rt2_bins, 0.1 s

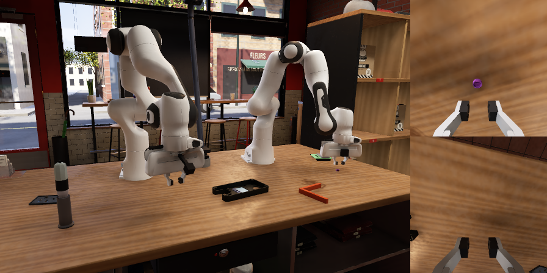R 570 -310 140, -1 -1 -100, 18 -98 1, 26. L 379 626 51, 0 0 -100, 38 92 0, 26. Camera 1410 -541 451, -91 36 -18, 37 93 0

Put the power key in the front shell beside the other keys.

0 128 128 128 128 128 128 171 126 129 123 126 128 130 173
